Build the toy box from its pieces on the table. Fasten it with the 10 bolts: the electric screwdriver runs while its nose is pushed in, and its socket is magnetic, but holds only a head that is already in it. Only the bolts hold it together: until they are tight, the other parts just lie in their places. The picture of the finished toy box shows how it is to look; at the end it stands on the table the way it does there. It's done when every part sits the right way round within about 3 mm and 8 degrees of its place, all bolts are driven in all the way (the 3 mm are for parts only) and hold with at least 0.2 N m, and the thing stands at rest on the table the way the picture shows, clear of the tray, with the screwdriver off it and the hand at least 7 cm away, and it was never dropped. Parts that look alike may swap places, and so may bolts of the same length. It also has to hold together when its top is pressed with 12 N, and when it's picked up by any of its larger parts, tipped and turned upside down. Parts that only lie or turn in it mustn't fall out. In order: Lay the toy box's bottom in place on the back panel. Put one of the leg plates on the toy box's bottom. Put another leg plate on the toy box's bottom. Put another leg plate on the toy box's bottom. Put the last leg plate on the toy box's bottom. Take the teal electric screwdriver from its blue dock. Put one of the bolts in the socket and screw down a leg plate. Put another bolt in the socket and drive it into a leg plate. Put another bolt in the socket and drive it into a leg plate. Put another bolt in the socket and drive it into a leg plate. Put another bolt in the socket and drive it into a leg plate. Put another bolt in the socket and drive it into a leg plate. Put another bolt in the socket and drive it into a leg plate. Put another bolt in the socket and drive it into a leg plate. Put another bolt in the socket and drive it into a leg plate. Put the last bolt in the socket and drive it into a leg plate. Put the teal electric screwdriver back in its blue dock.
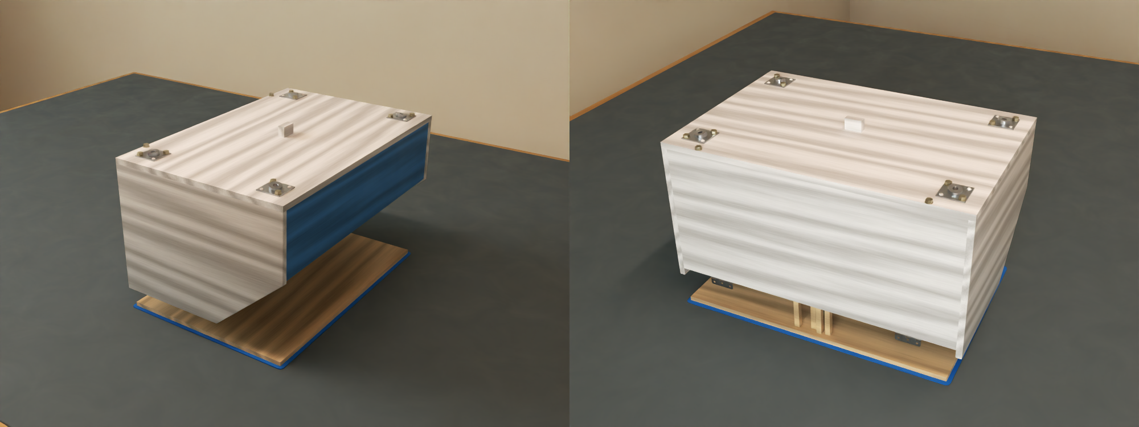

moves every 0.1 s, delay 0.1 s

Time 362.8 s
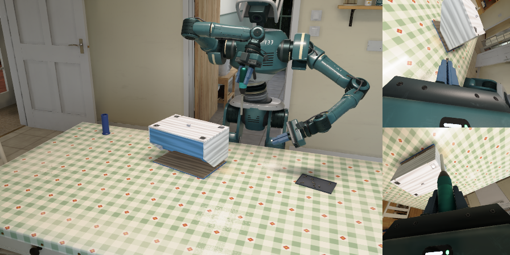C520 R559581616468590470569500428034e506528658 L585640602412541523501453588002e690595635

R530501481499494500500 L477481519475512524500
R524504484500495500500 L480481516478508520500
R519506487500496500500 L483481513482505516500e495511507
R515507491499497500500 L488484509487504512500
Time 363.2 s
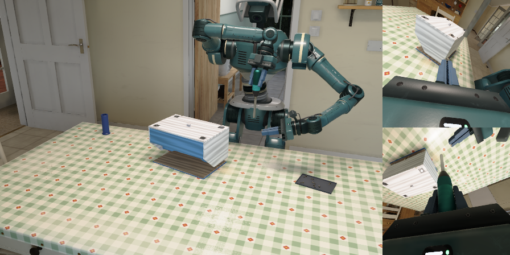C520 R570582609470590468574500433034e516530653 L577631609405521525522487597002e687602639

R510505495499498500500 L492488505491503508500
R506502497 L495493504495501505500
hold
hold
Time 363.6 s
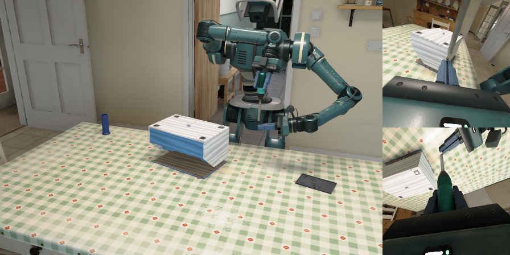C520 R573584608471590467575500434034e519531652 L574628611404516525525498597002e686604640

hold
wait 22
L500498500500501500500
L500496500500502500500
L500494500500503500500
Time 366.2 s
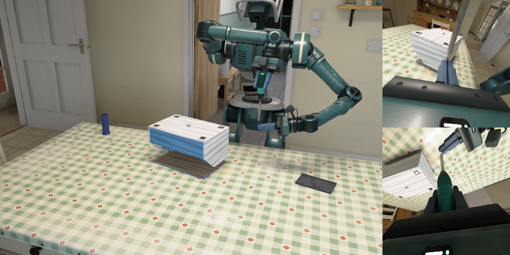C520 R573584608471590466575500434034e519531652 L574628611405516526526498597002e686604640

L500494500500503500500
L499494499500502500500
L500495500
L500496500
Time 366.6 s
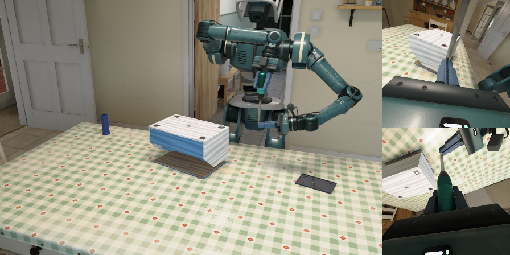C520 R573584608471590466575500434034e519531652 L574625610406516529529498596002e686603638

L500497500
hold
L501499500
L501499500
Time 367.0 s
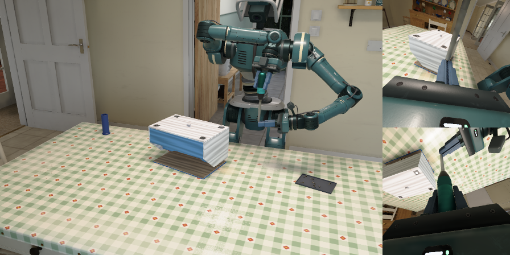C520 R573584608471590466575500434034e519531652 L574624610406516529529498596002e686603638

L500499500
L499499501
L500500500
L500499500
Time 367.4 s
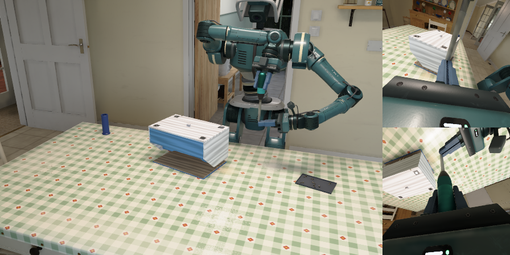C520 R573584608471590467575500434034e519531652 L574624610406516529529498596002e686602638

hold
hold
L500500500
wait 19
L500500500500500500514
L499500500500500500509
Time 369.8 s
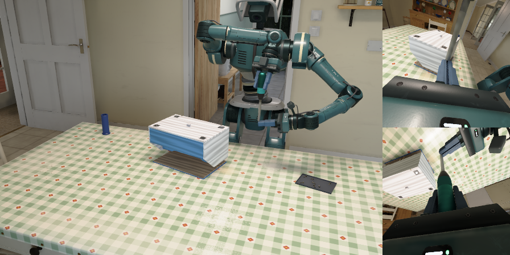C520 R573584608471590466575500434034e519531652 L574624610406516529529498596005e686602638

hold
hold
hold
L502500500
L504499500
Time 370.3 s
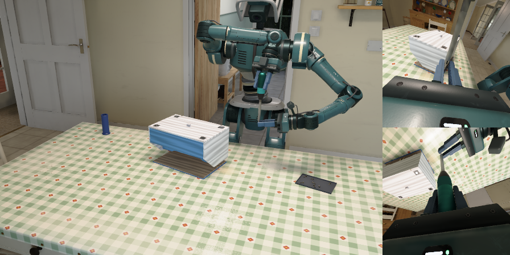C520 R573584608471590467575500434034e519531652 L574624610406516529529498596011e686602638

R499498500 L507499498
R498497501 L511500496501500499500
R494495503500501500500 L517502493503499495500
R488493506500502500500 L521505490506498490500
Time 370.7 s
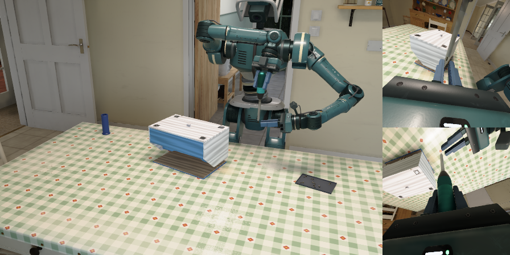C520 R572583608471590467575500434034e517530653 L579624609406518529528495596011e689600639

R479493512500504500500 L522510486509496485500
R469495517500506499500 L523516482513494480500
R462497521501508499500 L524519480515492477500
R459499524501509499500 L524521479516491474500
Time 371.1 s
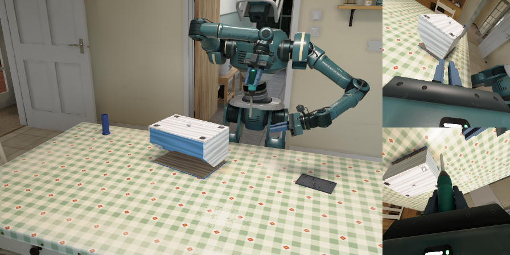C520 R559581615469590469570499428034e506529657 L589630601411538526516471594011e692592636

R458500526501509500500 L525522479515489473500
R457500527501510500500e464497524 L526522479514486474500
R456501527501510500500e466489530 L527522479514484474500
R456500526501510500500 L527522479513483474500
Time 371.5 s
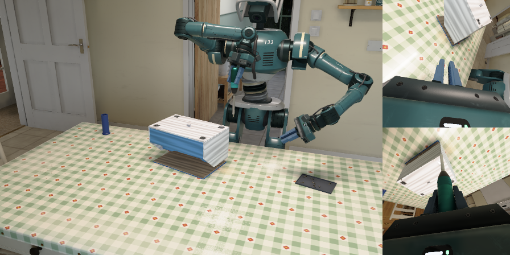C520 R541582626466590474559499419034e490527668 L600640592427564522483451585011e692585632

R456500526501510500500e467497533 L527521479511481474500
R457500525501510500500 L526521479510480475500
R458500525500510500500 L526520479508479476500
R457500525500510500500 L527520479506477476500
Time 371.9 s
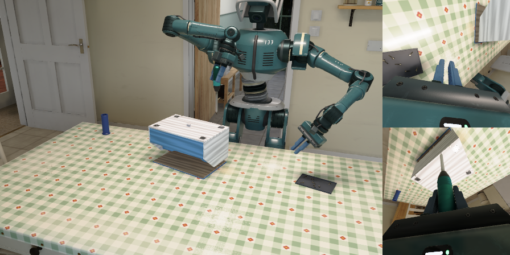C520 R522582636463591480546499411034e476528682 L611649582449585516442453567011e689582627

R456500525500510500500 L527519479505476476500
R456500525501510501500e475509541 L527519478503476477500
R456500524501509501500 L526520479501477479500
R457500524500509501500 L524520481500479482500
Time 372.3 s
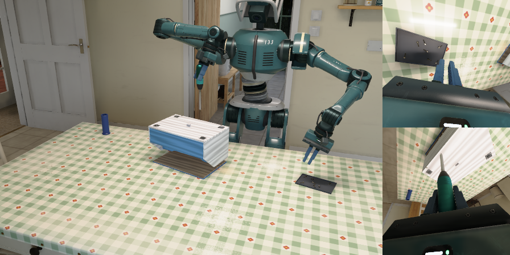C520 R503582647460591486533500406034e465533700 L623658573476597507411475538011e685581623

R459501524500509501500 L520519483499481485500
R463502522500509501500 L517518486498484487500
R468504519500508501500 L514519490498487489500
R474507516500506501500 L510520492498490492500
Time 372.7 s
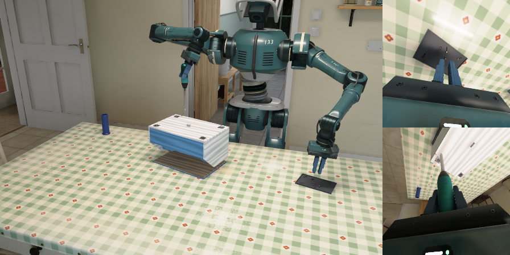C520 R487584656458590491521500402034e459540716 L631666567494600502401494515011e679583621

R480511512500504500500 L507521495499493494500
R485513508500503500500 L504520497
R491512506500503500500 L502516498499499499500
R496509503 L501511499
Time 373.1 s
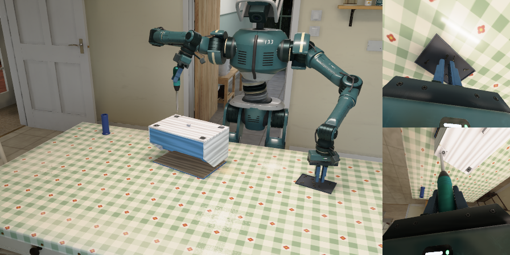C520 R480589661457590493516500401034e458546724 L633675565500600501400500509011e675587620

R499505502 L500505500
hold
L500500500
hold
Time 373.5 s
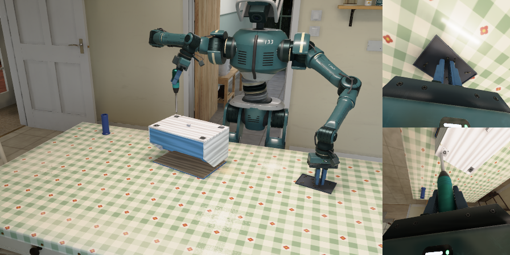C520 R480591661457590493515500401034e458547725 L633676565500600500400500509011e674587620

hold
hold
hold
hold
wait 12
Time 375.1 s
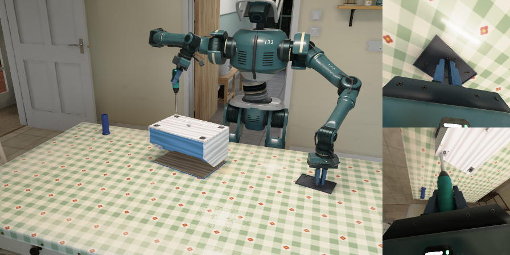C520 R480591661457590493515500401034e458546725 L633676565500600500400500509011e674587620

hold
hold
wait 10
R500500500
R499501500
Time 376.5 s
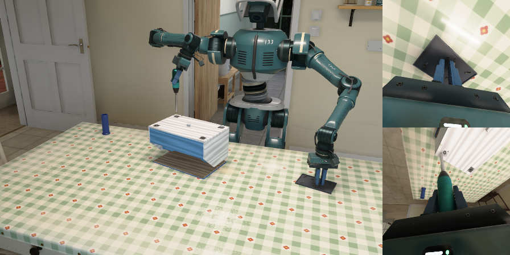C520 R479591661457590493515499401034e458547725 L633676565500600500400500509011e674587620

R499502500
R500503500
hold
R500501501
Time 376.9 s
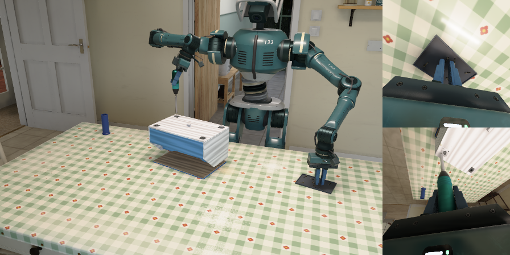C520 R479592661457590493515500401034e457547725 L633676565500600500400500509011e674587620

R500500500e500496501
R500500499
hold
R500500500
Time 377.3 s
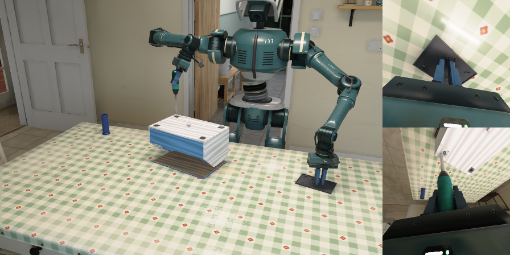C520 R479592661457590493515500401034e458546725 L633676565500600500400500509011e674587620

R500501501
R501502501
R501502500
R500502500
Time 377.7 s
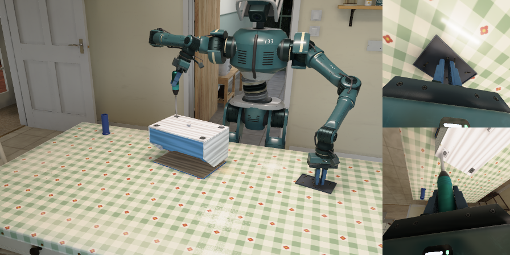C520 R479593661457590493515500401034e457546725 L633676565500600500400500509011e674587620

R500503500
R500504500
R500499500
hold
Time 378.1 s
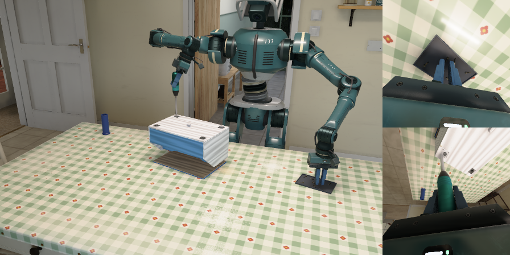C520 R479594661457590493515499401034e457547725 L633676565500600500400500509011e674587620

hold
hold
hold
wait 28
R500502500500500501500 L500501500
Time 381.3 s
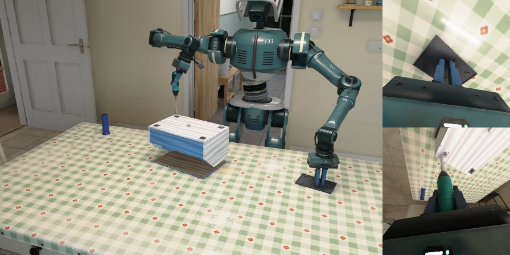C520 R479594661457590493515499401034e457547725 L633676565500600500400500509011e674587620

R500504500 L501503501
R500506500 L501505501
R500506500 L500506501
R500506500 L499506500
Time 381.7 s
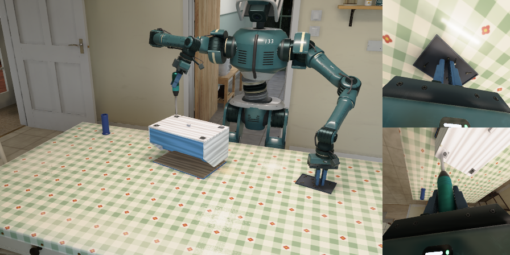C520 R479595661457590493515500401034e457547724 L634677565499600500400499509011e673588620

L499505500
hold
L499501500500500500497
R499505500 L500501500500500500507
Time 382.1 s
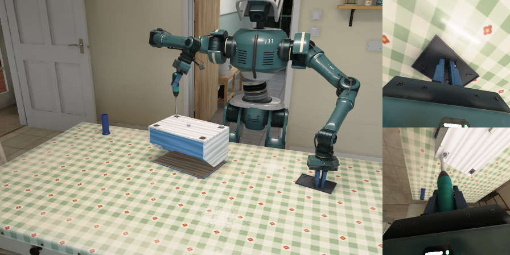C520 R479595661457590493515500401034e457547724 L633679565500600500400500509011e673588620

L499501500500500500497
hold
hold
hold
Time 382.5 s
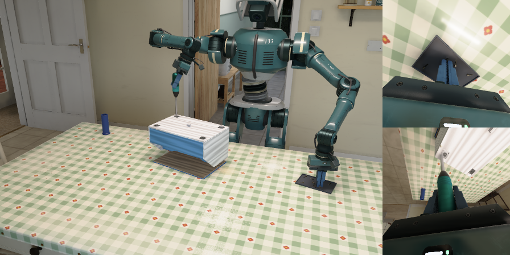C520 R479595661457590493515500401034e457547724 L634679565500600500400500509002e673588620

hold
hold
hold
hold
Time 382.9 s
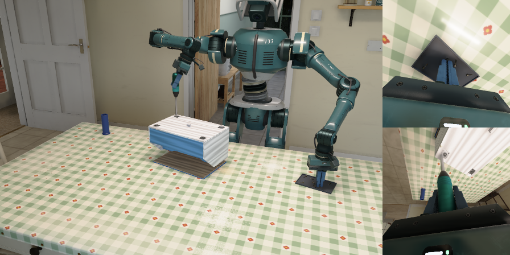C520 R479595661457590493515500401034e457547724 L633679565500600500400500509002e673588620

hold
R499505500
hold
hold
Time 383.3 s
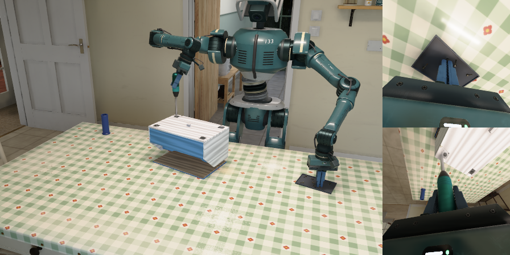C520 R479596661457590493515500401034e457547724 L633679565500600500400500509002e673588620

hold
hold
hold
hold
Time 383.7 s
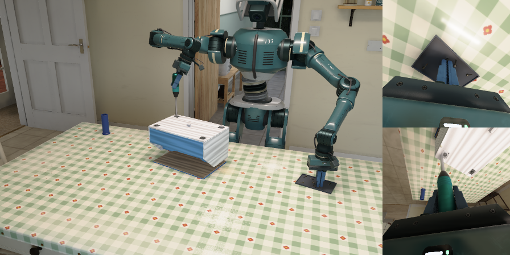C520 R479596661457590493515500401034e457547724 L633679565500600500400500509002e673588620

hold
R500505500
hold
hold
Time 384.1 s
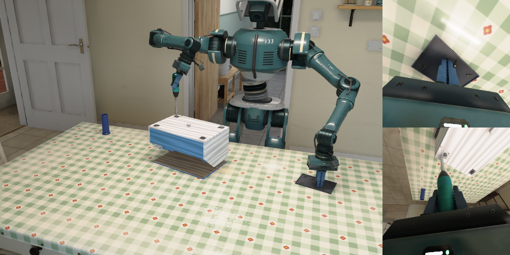C520 R479596661457590493515500401034e457547724 L633679565500600500400500509002e673588620

hold
hold
R499504499
hold
